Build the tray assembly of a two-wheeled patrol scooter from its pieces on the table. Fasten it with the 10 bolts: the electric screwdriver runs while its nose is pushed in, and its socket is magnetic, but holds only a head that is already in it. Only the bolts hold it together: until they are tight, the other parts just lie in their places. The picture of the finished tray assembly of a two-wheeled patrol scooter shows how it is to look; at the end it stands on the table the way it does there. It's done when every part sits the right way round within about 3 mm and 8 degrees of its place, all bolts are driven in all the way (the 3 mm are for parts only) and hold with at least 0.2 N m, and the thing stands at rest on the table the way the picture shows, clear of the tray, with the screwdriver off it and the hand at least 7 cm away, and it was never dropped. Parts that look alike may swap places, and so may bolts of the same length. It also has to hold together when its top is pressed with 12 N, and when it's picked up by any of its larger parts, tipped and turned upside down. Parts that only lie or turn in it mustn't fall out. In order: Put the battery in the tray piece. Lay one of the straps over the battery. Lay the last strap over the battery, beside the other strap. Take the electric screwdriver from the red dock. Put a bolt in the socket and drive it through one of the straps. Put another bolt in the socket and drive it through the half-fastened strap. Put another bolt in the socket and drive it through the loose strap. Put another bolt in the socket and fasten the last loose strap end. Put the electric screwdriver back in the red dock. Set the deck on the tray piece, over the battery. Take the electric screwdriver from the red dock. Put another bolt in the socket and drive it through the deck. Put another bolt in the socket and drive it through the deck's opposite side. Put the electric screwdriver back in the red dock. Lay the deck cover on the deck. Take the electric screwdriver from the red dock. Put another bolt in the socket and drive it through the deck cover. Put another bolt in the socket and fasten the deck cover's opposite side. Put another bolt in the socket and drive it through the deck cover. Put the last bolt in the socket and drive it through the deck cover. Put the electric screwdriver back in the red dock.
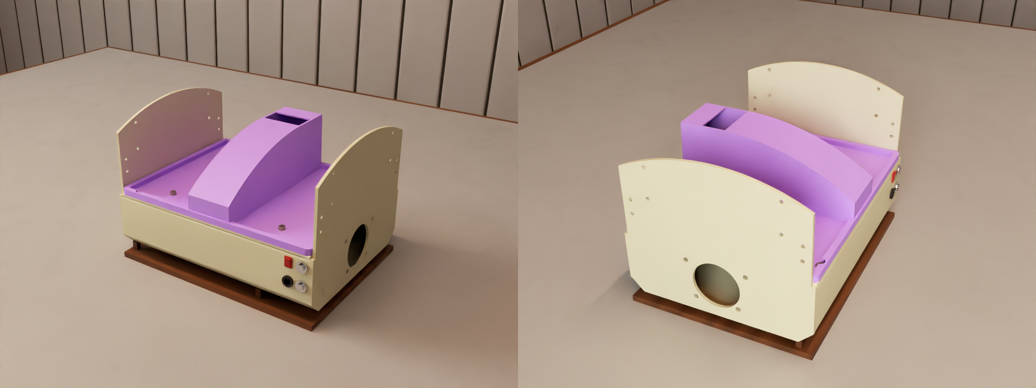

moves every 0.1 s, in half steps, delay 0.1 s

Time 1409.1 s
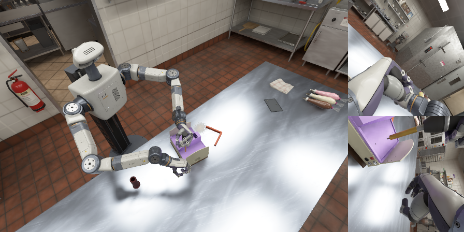C549 R499734345529582450591492541004t518533607i518561608m506544574r490540565l478539560e383699349 L495695369455499411411503545000t518471623i522459622m505459622r490462574l478463573e484682502

R513518510522504501500 L500524500
R508510506513504500500 L499514502
R505504504507502499500 L499508502
hold
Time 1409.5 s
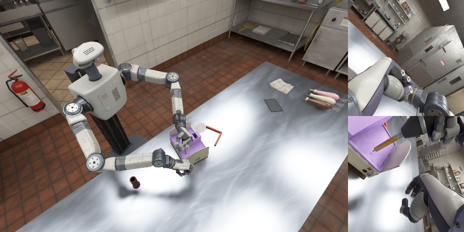C549 R503739348527589463593486535004t518533607i518561608m506544574r490540565l478539560e386700352 L495701369455499411411504545000t518471623i522459622m505459622r490462574l478463573e484687502

hold
hold
hold
hold
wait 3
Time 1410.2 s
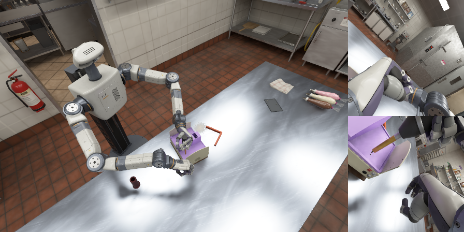C549 R503739348527589464593486535004t518533607i518561608m506544574r490540565l478539560e386701352 L495701369455499411411504545000t518471623i522459622m505459622r490462574l478463573e484687502

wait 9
Lt501496499
hold
hold
hold
hold
hold
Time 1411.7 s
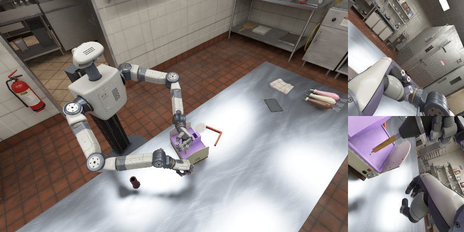C549 R503739348527589464593486535004t518533607i518561608m506544574r490540565l478539560e386701352 L495701369455499411411504545000t518471623i522459622m505459622r490462574l478463573e484687502

hold
hold
hold
hold
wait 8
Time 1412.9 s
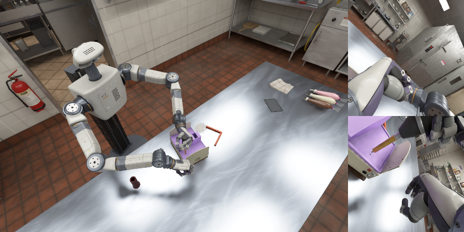C549 R503739348527589464593486535004t518533607i518561608m506544574r490540565l478539560e386701352 L495701369455499411411504545000t518471623i522459622m505459622r490462574l478463573e484687502

hold
hold
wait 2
L501500498
L499502497
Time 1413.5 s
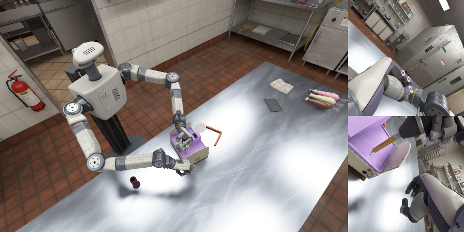C549 R503739348527589464593486535004t518533607i518561608m506544574r490540565l478539560e386701352 L495701369455499411411504545000t518471623i522459622m505459622r490462574l478463573e484687502

L499504497
L499506497
L499504497
L498502499
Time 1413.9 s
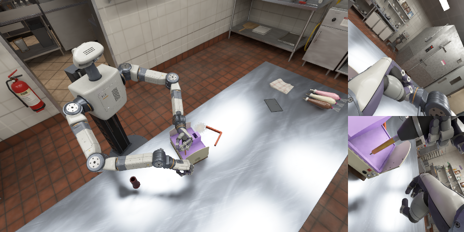C549 R503739348527589464593486535004t518533607i518561608m506544574r490540565l478539560e386701352 L495702369455499411411504545000t518471623i522459622m505459622r490462574l478463573e483688501

L498502499
hold
L500502500
hold
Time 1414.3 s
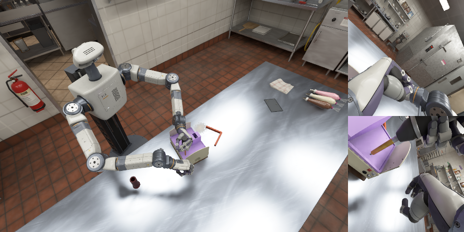C549 R503739348527589464593486535004t518533607i518561608m506544574r490540565l478539560e386701352 L494703368455500411411504545000t518471623i522459622m505459622r490462574l478463573e483688501

hold
hold
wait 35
L500500500
hold
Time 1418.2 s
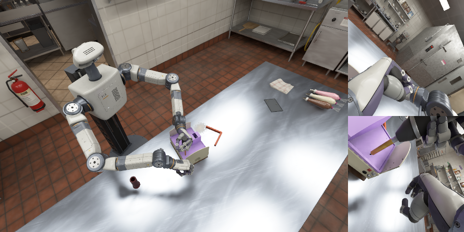C549 R503739348527589464593486535004t518533607i518561608m506544574r490540565l478539560e386701352 L494703368455500411411504545000t518471623i522459622m505459622r490462574l478463573e483689501

L499500497
L499502497
hold
L500502500
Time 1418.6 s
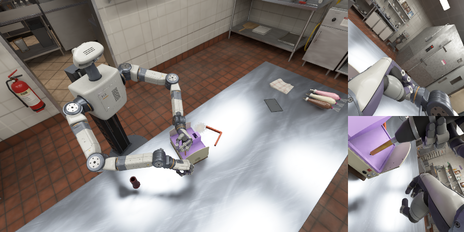C549 R503739348527589464593486535004t518533607i518561608m506544574r490540565l478539560e386701352 L494704368455500411411504545000t518471623i522459622m505459622r490462574l478463573e483689500

hold
L500500500
hold
L498500499
L498500499498502499500
Le499498497
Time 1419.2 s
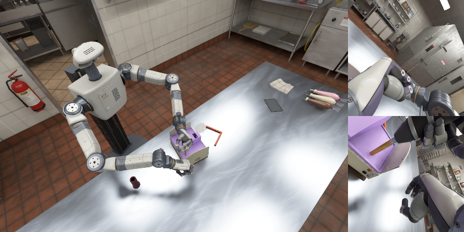C549 R503739348527589464593486535004t518533607i518561608m506544574r490540565l478539560e386701352 L494704368455500411411504545000t518471623i522459622m505459622r490462574l478463573e483689500

L501500498500500500500
L499500497
R500502500
hold
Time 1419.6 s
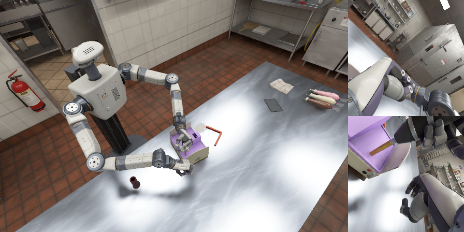C549 R503739348527589464593486535004t518533607i518561608m506544574r490540565l478539560e386700353 L494704368455500411411504545000t518471623i522459622m505459622r490462574l478463573e483689500

hold
hold
hold
hold
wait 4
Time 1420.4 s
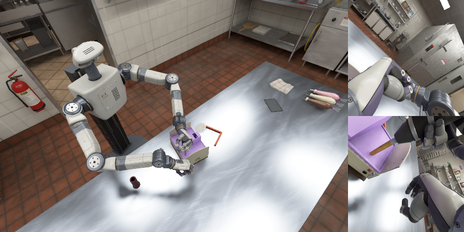C549 R503739348527589464593486535004t518533607i518561608m506544574r490540565l478539560e386700353 L494704368455500411411504545000t518471623i522459622m505459622r490462574l478463573e483689500

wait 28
L500502500
L501504498
L499508497
hold
L499510497
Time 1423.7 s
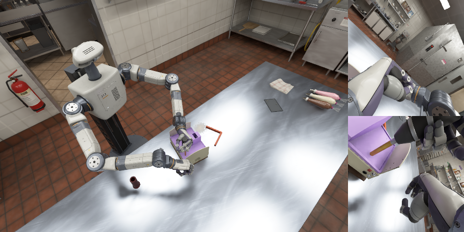C549 R503739348527589464593486535004t518533607i518561608m506544574r490540565l478539560e386700353 L494704368455500411411504545000t518471623i522459622m505459622r490462574l478463573e483689500

L499510497
L498512499r500498492
L498512499
L498512499
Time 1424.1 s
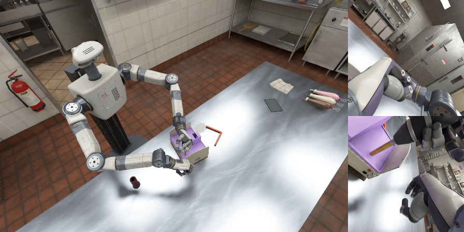C549 R503739348527589464593486535004t518533607i518561608m506544574r490540565l478539560e386700353 L494705368455501411411504545000t518471623i522459622m505459622r490462574l478463573e483689499

hold
L498512499
hold
hold
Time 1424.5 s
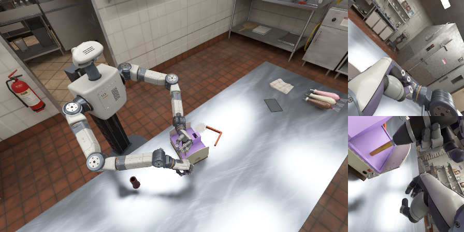C549 R503739348527589464593486535004t518533607i518561608m506544574r490540565l478539560e386700353 L494705368455501411411504545000t518471623i522459622m505459622r490462574l478463573e483689499

hold
L498512499
hold
hold
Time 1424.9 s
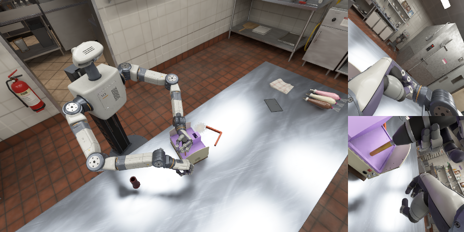C549 R503739348527589464593486535004t518533607i518561608m506544574r490540565l478539560e386700353 L494706368455501411411504545000t518471623i522459622m505459622r490462574l478463573e483689499

hold
hold
hold
hold
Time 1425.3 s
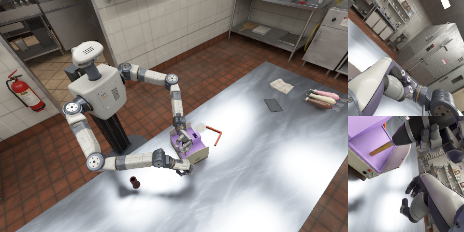C549 R503739348527589464593486535004t518533607i518561608m506544574r490540565l478539560e386700353 L494706368455501411411504545000t518471623i522459622m505459622r490462574l478463573e483689499

hold
hold
hold
L496512498
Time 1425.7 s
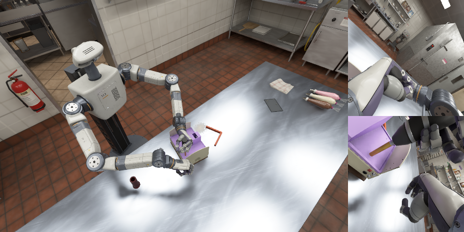C549 R503739348527589464593486535004t518533607i518561608m506544574r490540565l478539560e386700353 L494706368455501411411504545000t518471623i522459622m505459622r490462574l478463573e483689499

hold
hold
L498510499
hold
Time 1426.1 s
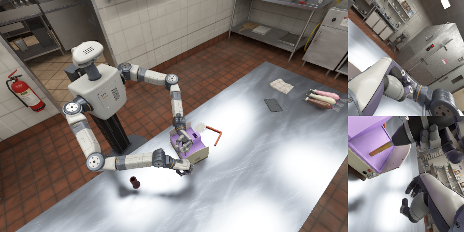C549 R503739348527589464593486535004t518533607i518561608m506544574r490540565l478539560e386700353 L494706368455501411411504545000t518471623i522459622m505459622r490462574l478463573e483690499

hold
hold
L498510499
hold
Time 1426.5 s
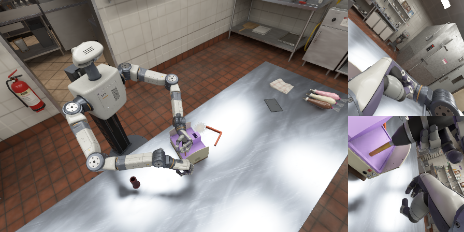C549 R503739348527589464593486535004t518533607i518561608m506544574r490540565l478539560e386700353 L494706368455501411411504545000t518471623i522459622m505459622r490461574l478463573e483690499

hold
hold
hold
L498512499
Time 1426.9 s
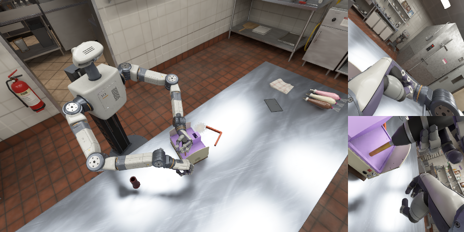C549 R503739348527589464593486535004t518533607i518561608m506544574r490540565l478539560e386700353 L494706368455501411411504545000t518471623i522459622m505459622r490461574l478463573e483690499

hold
hold
hold
hold
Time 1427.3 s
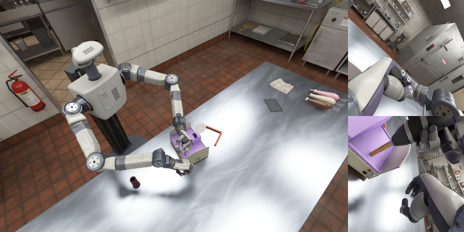C549 R503739348527589464593486535004t518533607i518561608m506544574r490540565l478539560e386700353 L494706368455501411411504545000t518471623i522459622m505459622r490461574l478463573e482690499

hold
hold
hold
hold
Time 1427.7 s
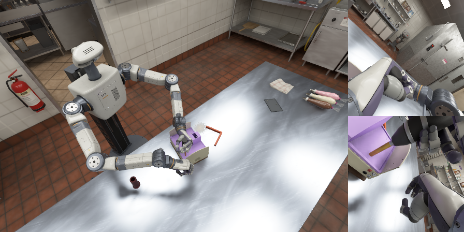C549 R503739348527589464593486535004t518533607i518561608m506544574r490540565l478539560e386700353 L494706368455501411411504545000t518471623i522459622m505459622r490461574l478463573e482690499

hold
hold
hold
hold
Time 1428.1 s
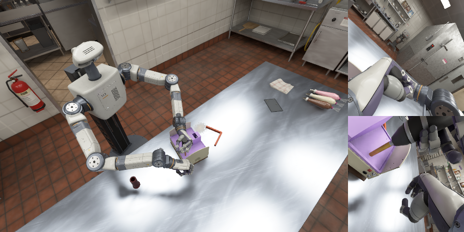C549 R503739348527589464593486535004t518533607i518561608m506544574r490540565l478539560e386700353 L494706368455501411411504545000t518471623i522459622m505459622r490461574l478463573e482690499

hold
Lt500497500
hold
hold
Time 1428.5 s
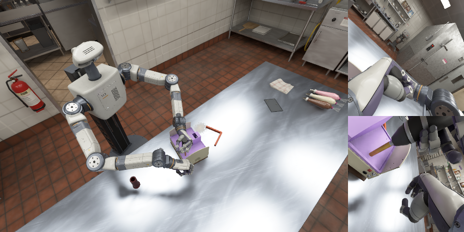C549 R503739348527589464593486535004t518533607i518561608m506544574r490540565l478539560e386700353 L494706368455501411411504545000t518471623i522459622m505459622r490461574l478463573e482690499

hold
hold
hold
hold
